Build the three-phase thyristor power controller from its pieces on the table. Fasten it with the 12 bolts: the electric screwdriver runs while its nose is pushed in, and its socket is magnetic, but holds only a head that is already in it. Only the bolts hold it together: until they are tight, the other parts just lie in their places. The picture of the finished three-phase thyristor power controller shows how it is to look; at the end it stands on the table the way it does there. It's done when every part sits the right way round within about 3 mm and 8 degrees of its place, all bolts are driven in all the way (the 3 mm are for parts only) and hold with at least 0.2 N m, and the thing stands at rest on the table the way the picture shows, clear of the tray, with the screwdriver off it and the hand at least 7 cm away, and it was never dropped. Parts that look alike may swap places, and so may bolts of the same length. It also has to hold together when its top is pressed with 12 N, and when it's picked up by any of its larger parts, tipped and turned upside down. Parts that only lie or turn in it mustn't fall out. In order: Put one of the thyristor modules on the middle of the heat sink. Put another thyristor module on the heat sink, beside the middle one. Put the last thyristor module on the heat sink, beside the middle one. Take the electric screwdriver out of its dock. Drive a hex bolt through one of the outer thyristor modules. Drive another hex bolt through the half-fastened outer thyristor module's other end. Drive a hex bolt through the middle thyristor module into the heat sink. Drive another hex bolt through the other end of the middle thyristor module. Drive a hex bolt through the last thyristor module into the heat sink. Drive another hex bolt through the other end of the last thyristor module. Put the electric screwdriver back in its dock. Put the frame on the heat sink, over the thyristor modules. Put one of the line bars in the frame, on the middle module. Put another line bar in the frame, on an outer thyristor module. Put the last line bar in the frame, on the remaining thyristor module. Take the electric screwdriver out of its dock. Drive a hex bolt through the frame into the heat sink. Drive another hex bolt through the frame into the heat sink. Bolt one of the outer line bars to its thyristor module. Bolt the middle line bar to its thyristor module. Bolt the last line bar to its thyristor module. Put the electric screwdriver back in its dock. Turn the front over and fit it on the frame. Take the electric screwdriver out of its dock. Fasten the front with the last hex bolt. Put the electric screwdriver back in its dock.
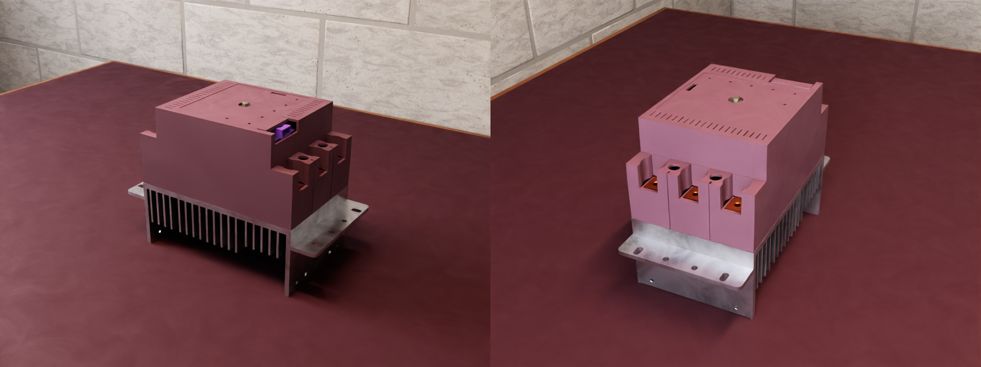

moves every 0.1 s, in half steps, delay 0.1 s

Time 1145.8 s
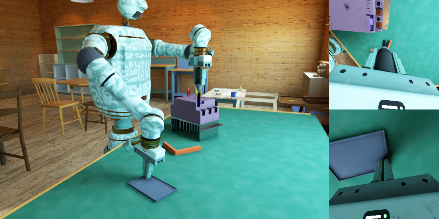C513 R480608449488598513430483569004e436505457 L538536529499600500550500413037e539500599

R516468517504482489500
R525462528507470480500
R533466542509458470500
R539470551510450463500
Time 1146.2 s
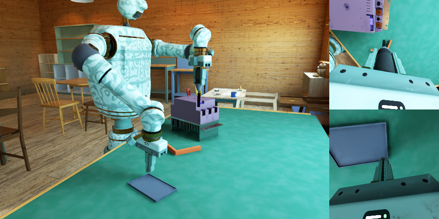C513 R484602452495599514420487559004e431502456 L538536529499600500550500413037e539500599

R543474555509444459500
R544476557503442457500
R543476560500444454500
R541474561497446453500
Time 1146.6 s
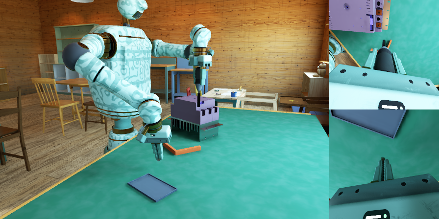C513 R493596464517596521403513521004e424501456 L538536529499600500550500413037e539500599

R539474560493446453500
R538474558488448451500e485502500
R540474559485450450500
R542474558481452450500
